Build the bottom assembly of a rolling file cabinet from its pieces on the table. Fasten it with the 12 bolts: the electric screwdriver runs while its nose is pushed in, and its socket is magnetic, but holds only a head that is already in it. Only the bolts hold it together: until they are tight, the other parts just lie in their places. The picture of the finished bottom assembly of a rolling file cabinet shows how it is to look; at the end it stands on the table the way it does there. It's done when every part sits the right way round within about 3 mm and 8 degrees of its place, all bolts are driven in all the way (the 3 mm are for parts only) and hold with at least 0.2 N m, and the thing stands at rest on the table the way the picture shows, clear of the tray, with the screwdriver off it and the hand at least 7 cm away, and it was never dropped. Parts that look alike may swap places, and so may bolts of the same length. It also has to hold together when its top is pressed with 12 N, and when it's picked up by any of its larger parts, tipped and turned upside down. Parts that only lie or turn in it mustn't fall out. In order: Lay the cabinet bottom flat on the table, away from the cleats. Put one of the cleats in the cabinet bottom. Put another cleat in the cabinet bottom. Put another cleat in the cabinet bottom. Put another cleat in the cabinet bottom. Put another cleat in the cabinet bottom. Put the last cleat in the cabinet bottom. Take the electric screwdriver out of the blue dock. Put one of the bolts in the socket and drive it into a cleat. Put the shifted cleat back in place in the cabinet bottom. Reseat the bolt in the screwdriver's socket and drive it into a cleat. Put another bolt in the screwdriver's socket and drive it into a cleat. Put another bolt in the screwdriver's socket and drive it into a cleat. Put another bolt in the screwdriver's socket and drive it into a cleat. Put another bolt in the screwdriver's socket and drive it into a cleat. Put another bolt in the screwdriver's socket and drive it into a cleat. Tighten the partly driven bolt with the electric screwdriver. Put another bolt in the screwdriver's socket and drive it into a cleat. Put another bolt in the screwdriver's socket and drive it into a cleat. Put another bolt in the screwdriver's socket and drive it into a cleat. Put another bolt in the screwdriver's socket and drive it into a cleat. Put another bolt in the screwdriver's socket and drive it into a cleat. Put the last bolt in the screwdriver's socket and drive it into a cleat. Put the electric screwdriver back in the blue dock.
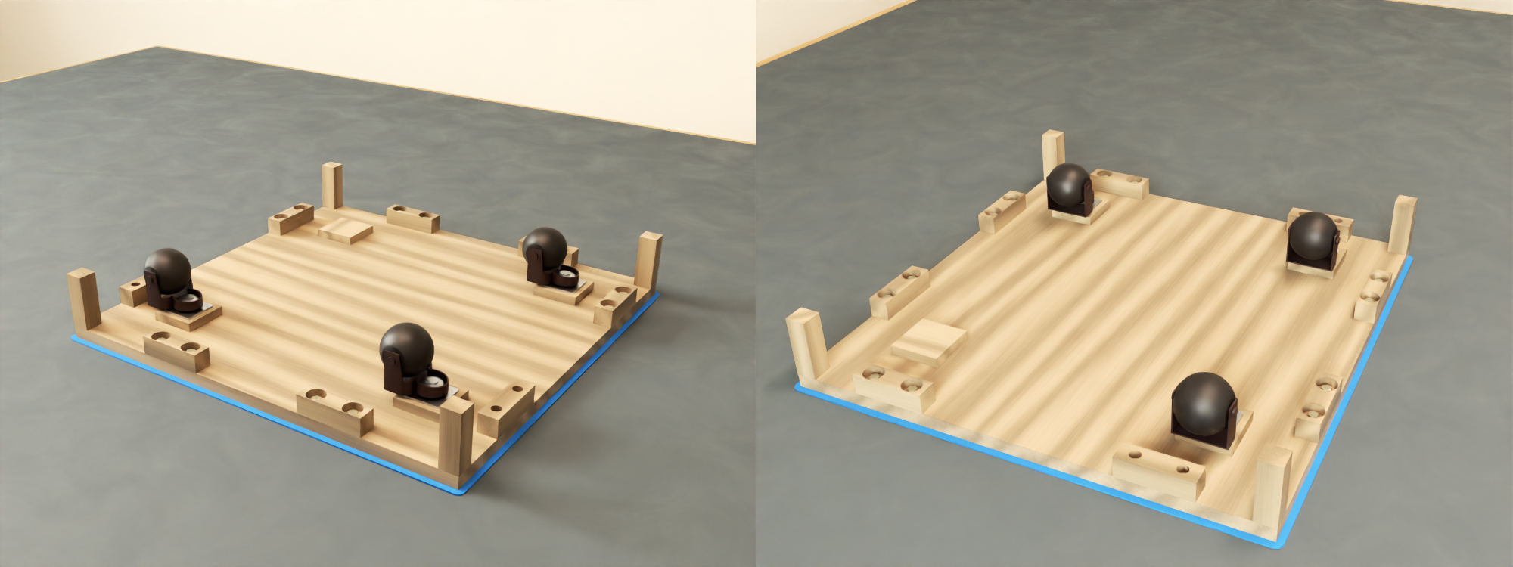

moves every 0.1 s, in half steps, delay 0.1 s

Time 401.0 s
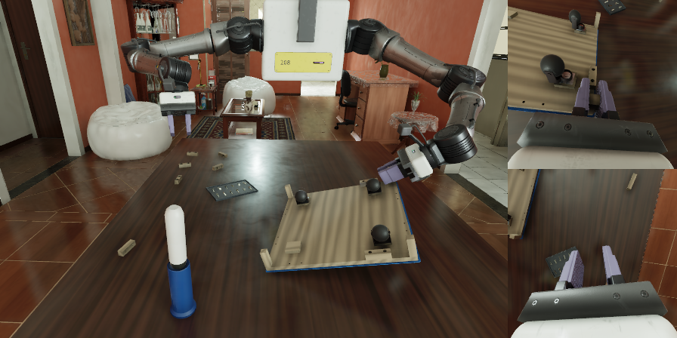C523 R452560457511587453403498474034e398514547 L589586439423558526526492596013e662532496

L517494512521492512500
L522500527514492509500e526500524
L529506546506492506500
L534508562501492503500
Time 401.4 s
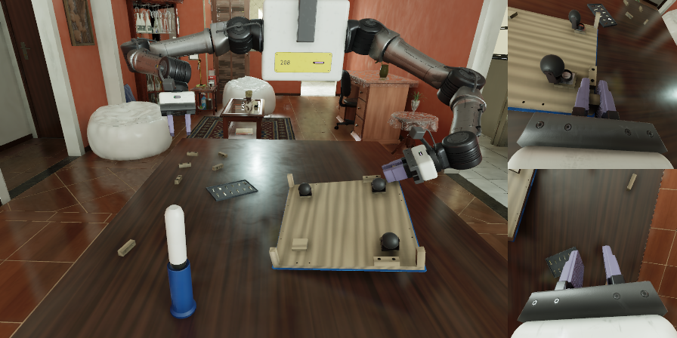C523 R452560457511587452403498474034e398514547 L592586443416548527521483596013e665534500

L537510570501494503500
L537510570499494502500
L535508569499494502500
L535506569500494500500
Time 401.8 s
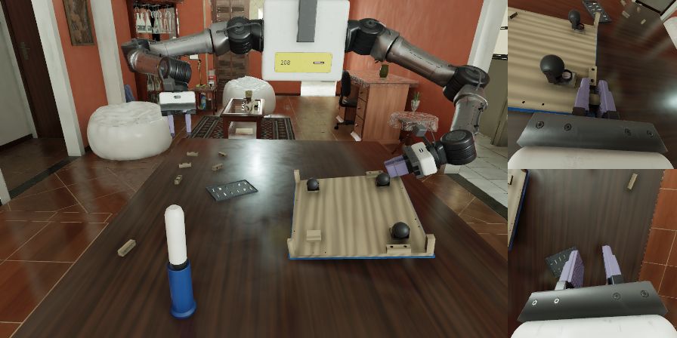C523 R452560457511587452403498474034e398514547 L600588456414546521516484597013e676533512

L536508567499494502500
L530508559499494502500
L525508549
L515504531502498501500
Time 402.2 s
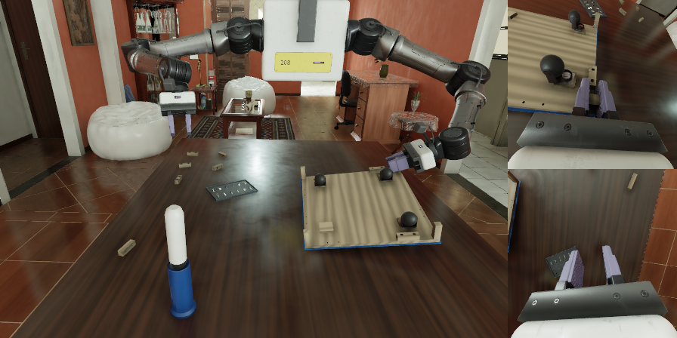C523 R452560457511587453403498474034e398514547 L606590469412545516511485598013e685531525

hold
hold
hold
hold
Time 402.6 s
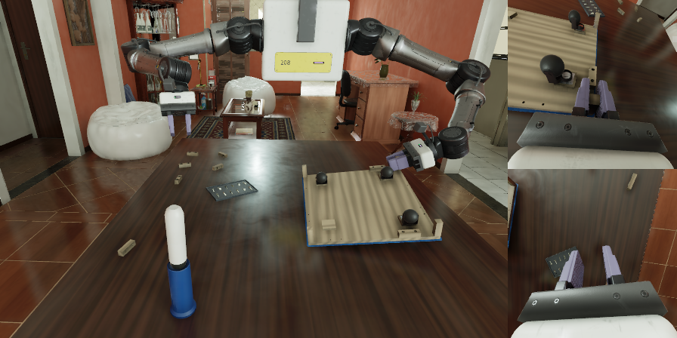C523 R452560457511587452403498474034e398514547 L607590472412544516510485598013e687530528

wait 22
L502506501e500496494
L503522503497502503500
L504542506494502506500
L504556508490500509500
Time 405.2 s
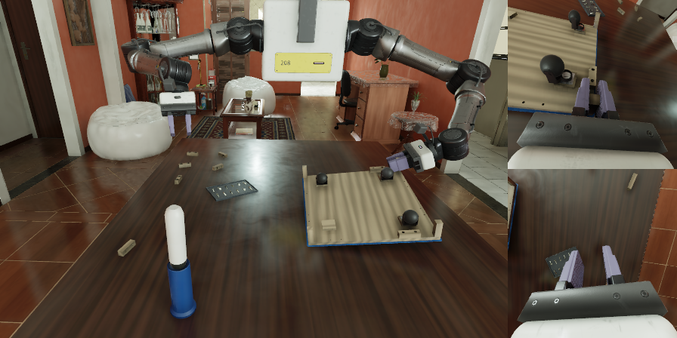C523 R452561457511587453403498474034e398514547 L608592472411543515510487599013e687531528

L506562508490500511500
L509560505490500511500
L508550503492500510500
L504534499496502505500e484530505
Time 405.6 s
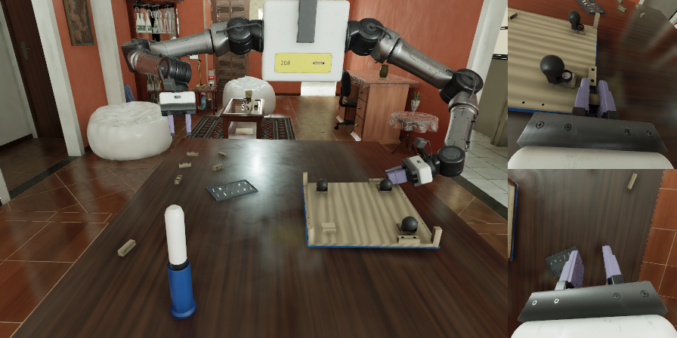C523 R452560457511587452403498474034e398514547 L609604474407536512511496599013e683539529

L502522501497500501500
L500516500498500499500
R500500500 L499512502500500500500e493516508
L500508500
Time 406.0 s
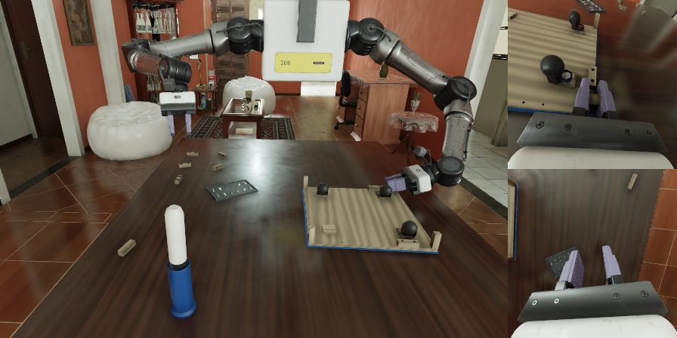C523 R452560457511587452403498474034e398514547 L610609474406532511511500599013e681545530

hold
hold
hold
hold
hold
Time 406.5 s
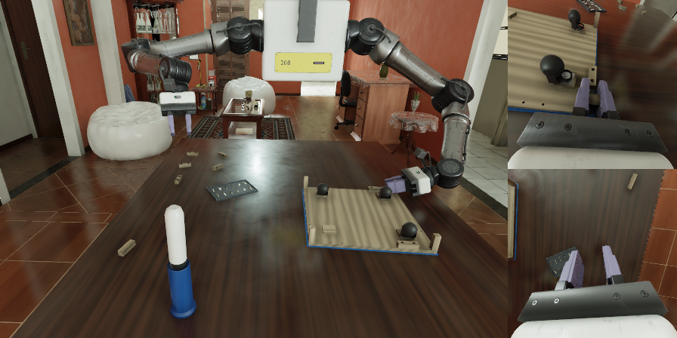C523 R452560457511587453403498474034e398514547 L610610474406531511511500599013e680546531

L500500500499500497521
hold
hold
hold
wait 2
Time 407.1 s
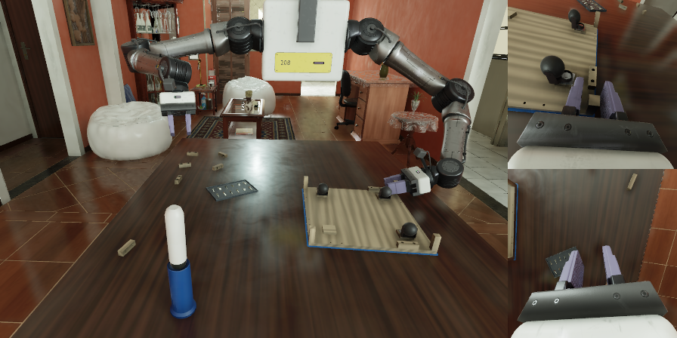C523 R452560457511587452403498474034e398514547 L610610474406532511511500599034e680546531

L509496499
L524486498
L539470497
L548454495
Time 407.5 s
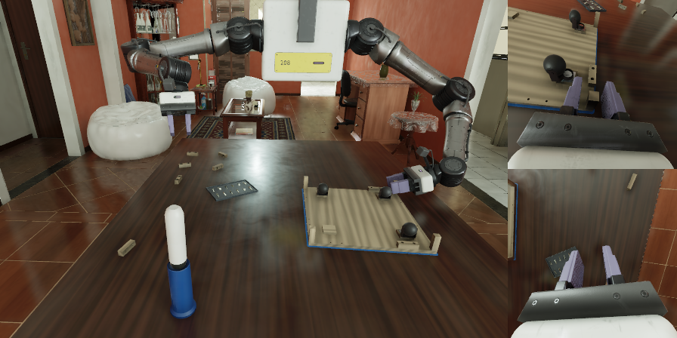C523 R452560457511587452403498474034e398514547 L613608474406532511511500599034e681545532

L539440497
L523428500
L508430501
L503444499
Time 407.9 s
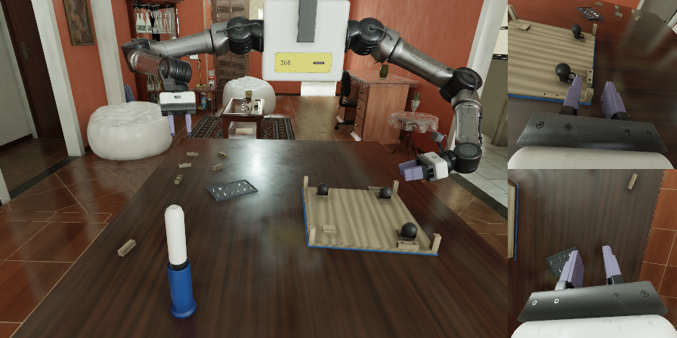C523 R452560457511587452403498474034e398514547 L620595473406533510511500599034e686537535

L501466498
L499484497
hold
hold
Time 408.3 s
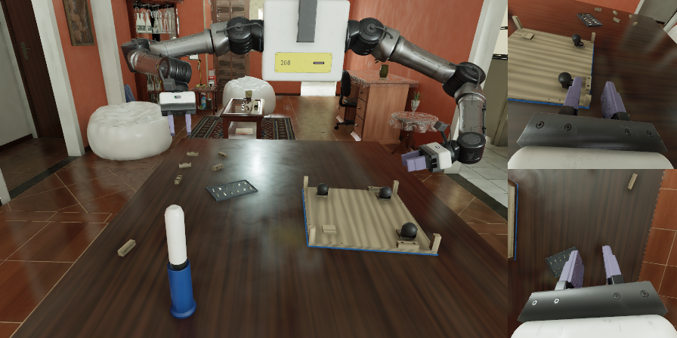C523 R452560457511587452403498474034e398514547 L620589473406533511511500599034e689533536

hold
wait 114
L499498502501506498506
L501492503498520495500
L502486501497534490516
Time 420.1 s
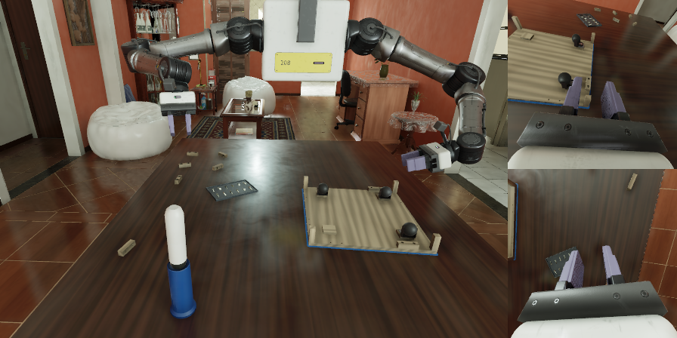C523 R452560457511587453403498474034e398514547 L620589473406533512513500599034e689533536

L500478500494548487500e484492448
L499474502493560485508
L504472501491564482500
L506472502491564482500
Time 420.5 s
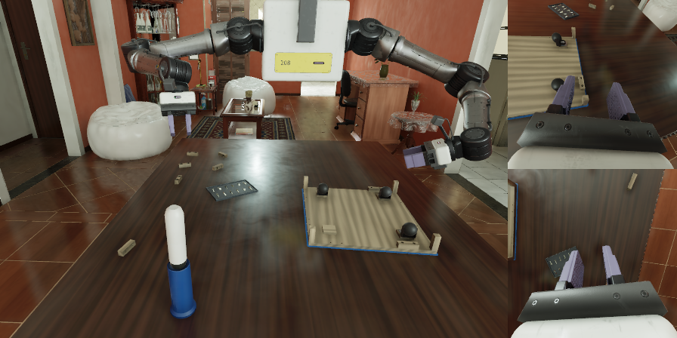C523 R452560457511587453403498474034e398514547 L619585474417541538543502590055e686532527

L506472502488564485500
L506472500487566487500
L507472498487566489500
L508472496484566490500
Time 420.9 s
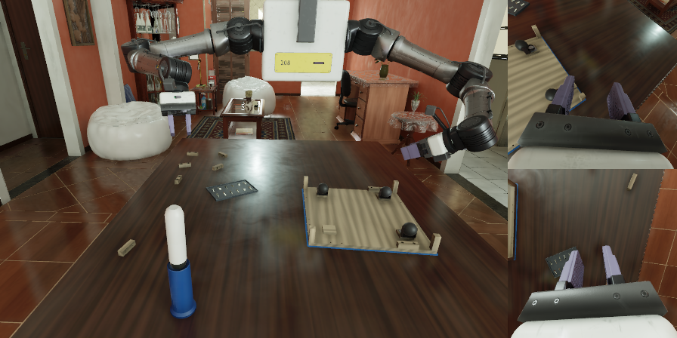C523 R452560457511587452403498474034e398514547 L620580474447553566578501562055e680530516

L508474496484564492500e477466450
L508476494483564494500e480446449
L510474491482564496500e483434450
L508474490482564498500e483432456
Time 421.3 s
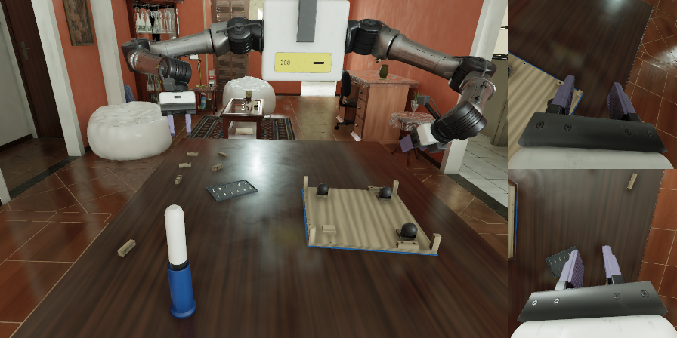C523 R452560457511587452403498474034e398514547 L622574474483564575598501521055e675524505

L507474492481564500500e486430461
L505474491482564504500e486424468
L506476487482564504500e484426471
L505474485483564507500e485422476
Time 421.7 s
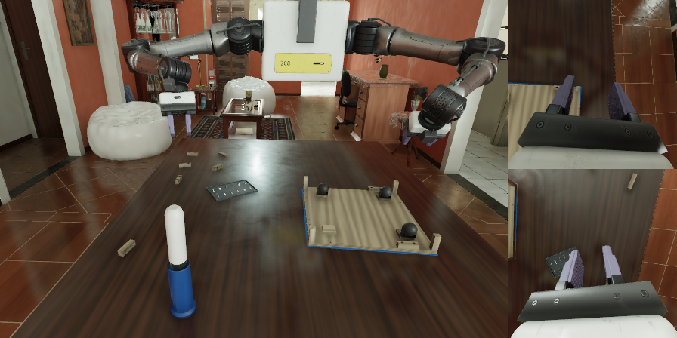C523 R452561457511587453403498474034e398515547 L623569473516574566597501475055e672510497

Re500500500 L503476484484564509500e490438486
L503474486486564510500
L503474486485562512500
L502480488487562513500
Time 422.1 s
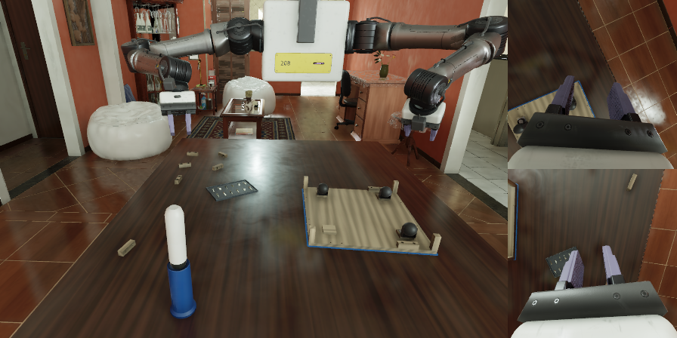C523 R452560457511587452403498474034e398514547 L624563470537582544576500435055e670497494

L502474488488562515500
L499474485492564516500e517476519
Re500500500 L497472484494564517500
L496470486496564518500
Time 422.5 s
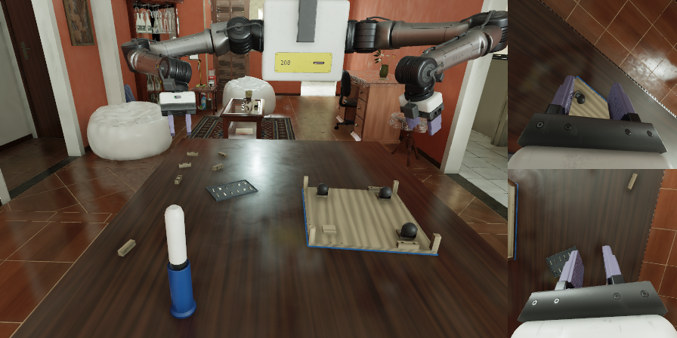C523 R452560457511587452403498474034e398515547 L625559468542589518539500408055e673493497

L496470486495564520500
L496478488498564518500
L495476490502564520500
L493476489504562518500
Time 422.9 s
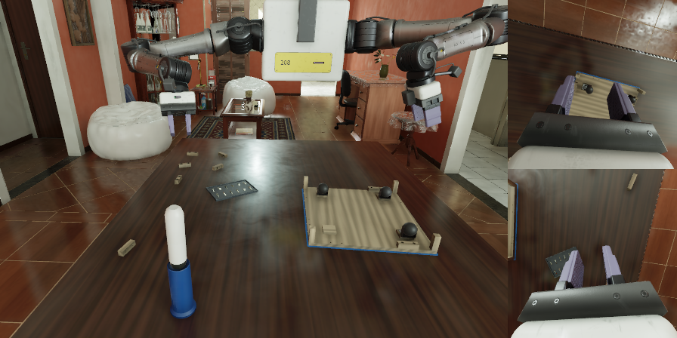C523 R452560457511587453403498474034e398514547 L624553465534594497494499400055e678490503

L495478490505562516500
L495480490507564517500
L495480490509564516500
L494478492512564515500
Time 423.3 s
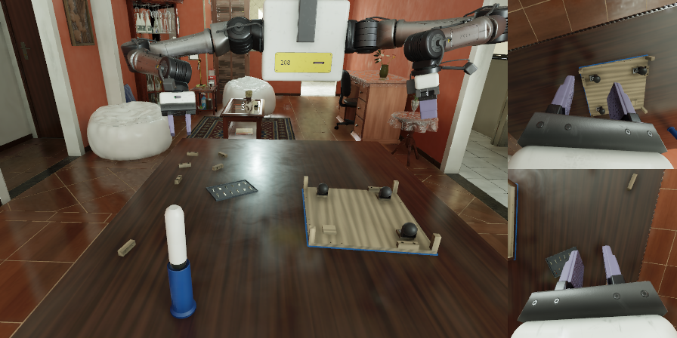C523 R452560457511587452403498474034e398514547 L624548464518598489451499413055e683489509

L494478494513564513500
L494478494514564513500
L494478494515562512500
L495480496514556509500
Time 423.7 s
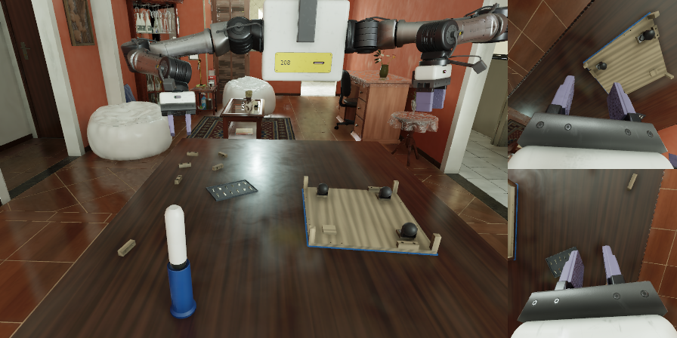C523 R452560457511587452403498474034e398514547 L623544462504600493418499443055e685489512

L496484499511546506500
L498490499509532505500
hold
L500498500502504501500
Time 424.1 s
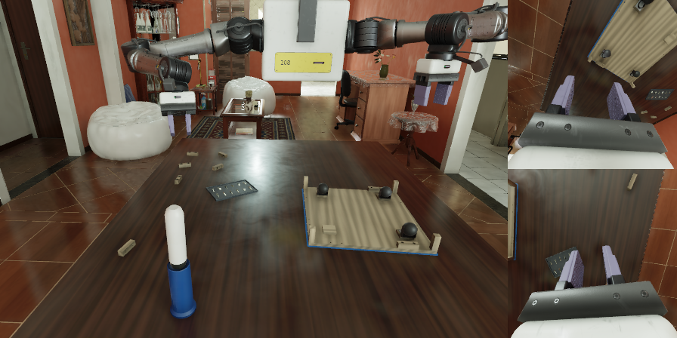C523 R452560457511587452403498474034e398514547 L623540461498600500404498473055e685488512

hold
L500500500
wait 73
R499498496496500499500
R497496490492502499500
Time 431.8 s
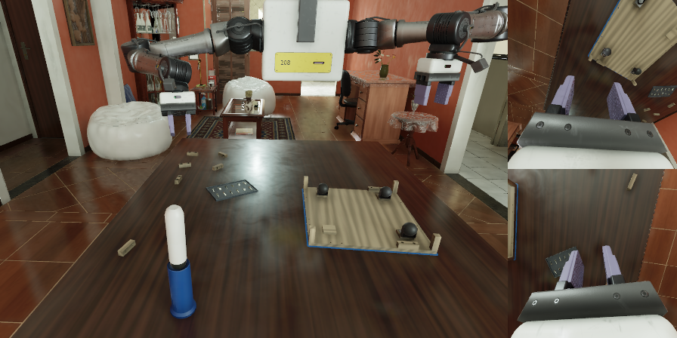C523 R452560457511587452403498474034e398514547 L623540461498600501403498475055e684488512

R494494485487504500500
R494490481483504500500
R493486477479504499500
R495482473475504498500
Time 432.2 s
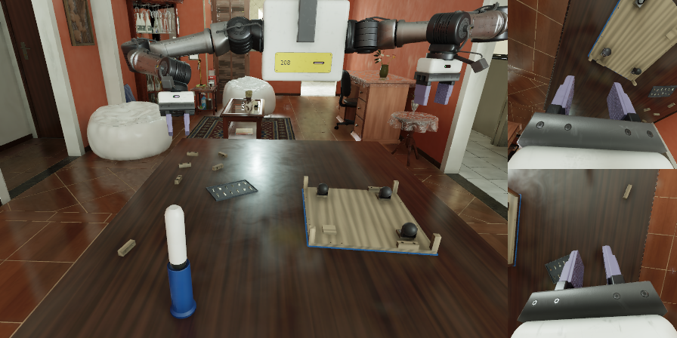C523 R451559454510583445403496476034e398514547 L623540461498600501403498475055e684488512

R496476469471504498500
R496472469467502497500
R500468470463498496500
R503464473461494495500
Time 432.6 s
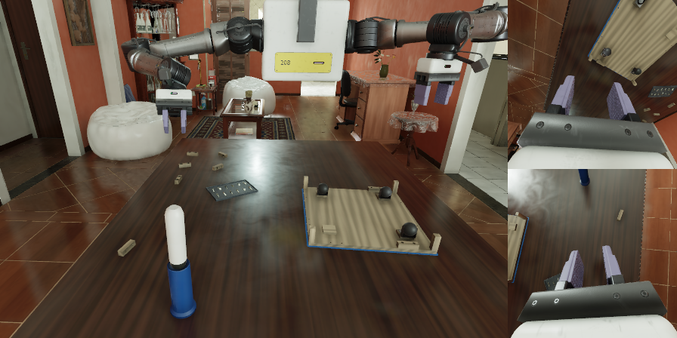C523 R450554449510570430402493480034e398514548 L623540461498600501403498475055e684488512

R508460475461490495500
R515458482461486495500
R523458489461480495500
R532460498463474496500
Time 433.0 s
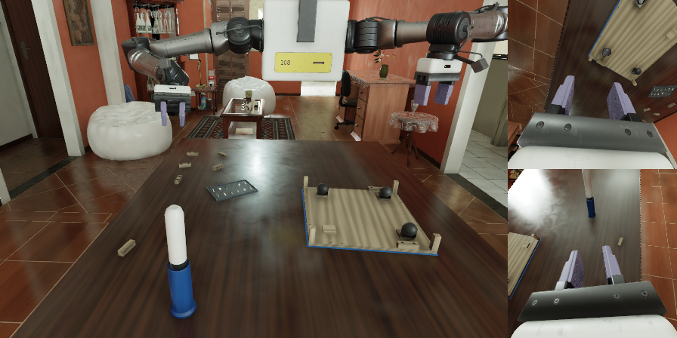C523 R451546444517549414403491476034e397513551 L623540461498600501403498475055e684488512

R537464509467470497500
R544472519471464498500
R549482530476458502500
R552494539484454505500
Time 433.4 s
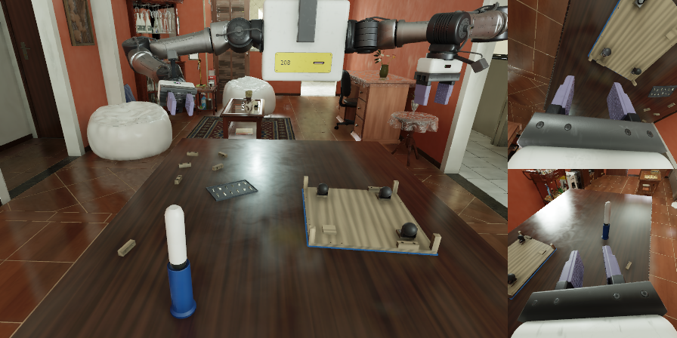C523 R459539446536527411410485459034e397512554 L623540461498600501403498475055e684488512

R551506549489452509500
R548520557495450513500e497490509
R543536566504450520500e497490508
R534552573510450525500
